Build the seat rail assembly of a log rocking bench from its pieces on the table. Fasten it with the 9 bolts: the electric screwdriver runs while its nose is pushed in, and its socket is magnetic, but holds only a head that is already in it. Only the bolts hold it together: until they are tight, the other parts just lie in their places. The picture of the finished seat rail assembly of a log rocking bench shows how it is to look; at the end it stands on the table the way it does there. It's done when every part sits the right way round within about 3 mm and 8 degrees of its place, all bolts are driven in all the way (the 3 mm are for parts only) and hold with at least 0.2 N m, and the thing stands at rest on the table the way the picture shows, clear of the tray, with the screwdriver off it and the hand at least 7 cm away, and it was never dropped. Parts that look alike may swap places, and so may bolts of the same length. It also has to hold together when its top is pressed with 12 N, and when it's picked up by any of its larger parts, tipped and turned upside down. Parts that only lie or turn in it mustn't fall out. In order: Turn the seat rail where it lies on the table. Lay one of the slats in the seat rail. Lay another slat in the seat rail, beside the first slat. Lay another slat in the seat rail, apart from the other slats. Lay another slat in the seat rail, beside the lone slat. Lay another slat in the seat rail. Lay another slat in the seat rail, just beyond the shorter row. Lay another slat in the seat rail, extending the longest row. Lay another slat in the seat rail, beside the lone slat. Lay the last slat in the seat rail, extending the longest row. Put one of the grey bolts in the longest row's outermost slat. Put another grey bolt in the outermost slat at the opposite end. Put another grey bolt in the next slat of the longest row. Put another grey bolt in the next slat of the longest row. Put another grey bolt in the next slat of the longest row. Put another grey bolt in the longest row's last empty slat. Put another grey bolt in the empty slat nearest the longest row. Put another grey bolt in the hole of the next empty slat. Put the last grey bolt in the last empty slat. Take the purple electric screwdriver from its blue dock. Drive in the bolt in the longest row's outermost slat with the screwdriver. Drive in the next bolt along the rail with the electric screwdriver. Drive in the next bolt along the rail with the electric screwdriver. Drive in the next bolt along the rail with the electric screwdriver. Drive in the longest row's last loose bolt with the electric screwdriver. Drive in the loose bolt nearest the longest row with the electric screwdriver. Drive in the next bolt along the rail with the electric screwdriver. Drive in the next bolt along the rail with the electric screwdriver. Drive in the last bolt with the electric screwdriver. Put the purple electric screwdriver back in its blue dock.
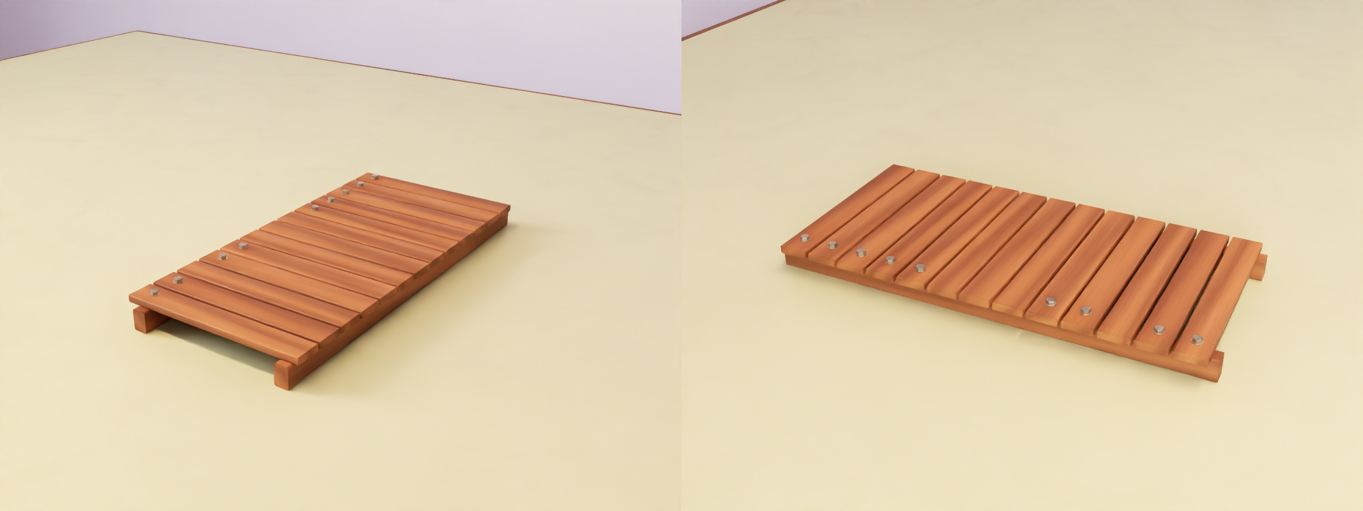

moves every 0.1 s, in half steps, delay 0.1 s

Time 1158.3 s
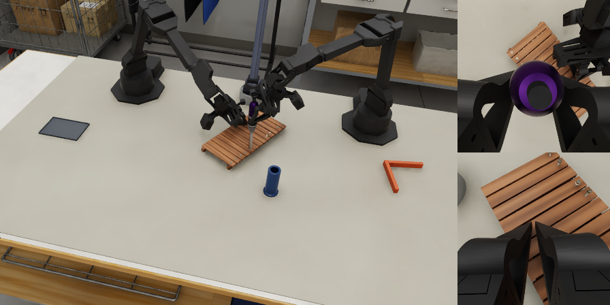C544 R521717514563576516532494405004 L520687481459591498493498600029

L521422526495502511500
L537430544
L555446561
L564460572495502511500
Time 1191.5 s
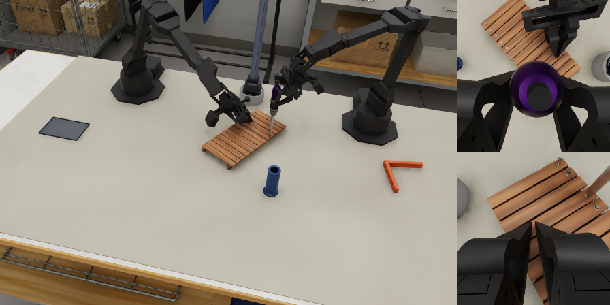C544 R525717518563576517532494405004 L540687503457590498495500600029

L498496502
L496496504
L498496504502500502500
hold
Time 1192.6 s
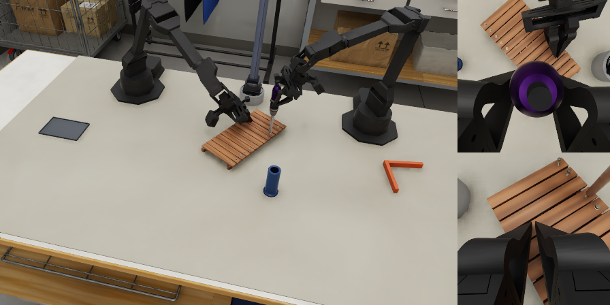C544 R525717518563576517532494405004 L540687503457590498495500600029

hold
hold
hold
hold
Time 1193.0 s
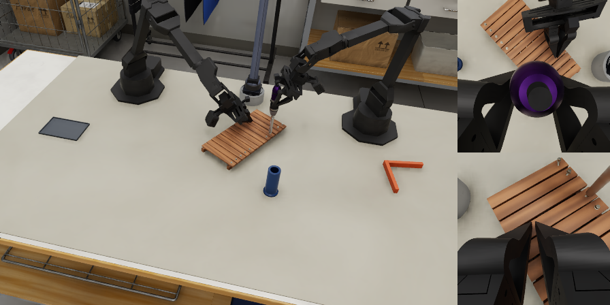C544 R525717518563576517532494405004 L540687503457590498495500600029

hold
hold
hold
hold
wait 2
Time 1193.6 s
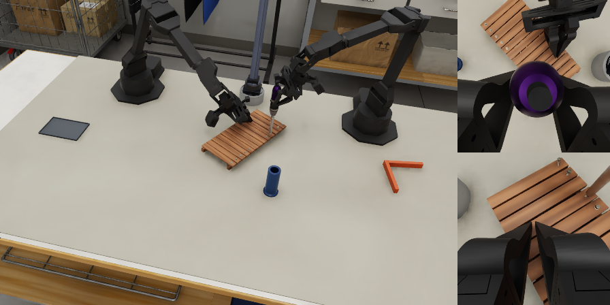C544 R525717518563576517532494405004 L540687503457590498495500600029

hold
hold
hold
hold
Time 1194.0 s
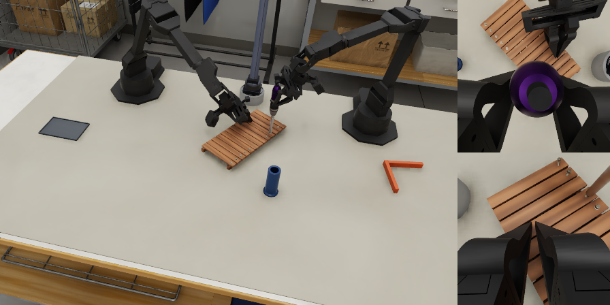C544 R525717518563576517532494405004 L540687503457590498495500600029

hold
hold
hold
hold
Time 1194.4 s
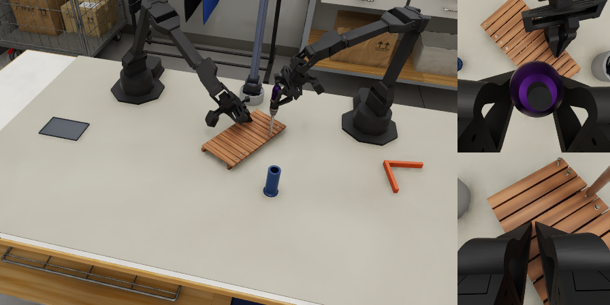C544 R525717518563576517532494405004 L540687503457590498495500600029

hold
hold
hold
hold
hold
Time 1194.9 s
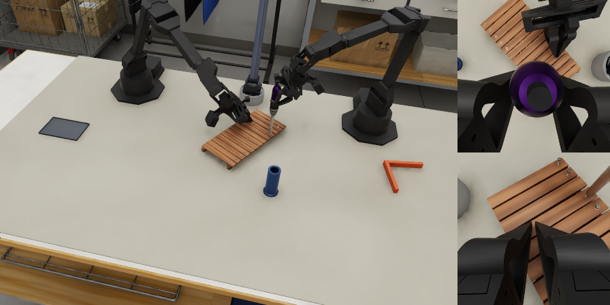C544 R525717518563576517532494405004 L540687503457590498495500600029

hold
hold
hold
hold
hold
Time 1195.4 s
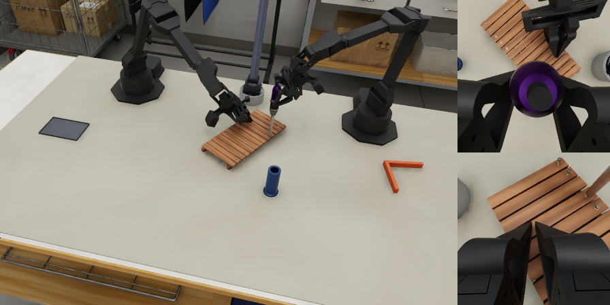C544 R525717518563576517532494405004 L540687503457590498495500600029

hold
hold
hold
hold
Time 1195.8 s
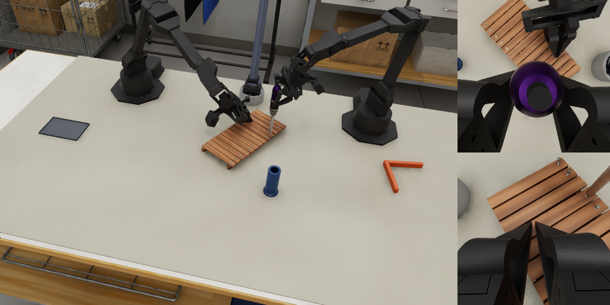C544 R525717518563576517532494405004 L540687503457590498495500600029

hold
hold
hold
hold
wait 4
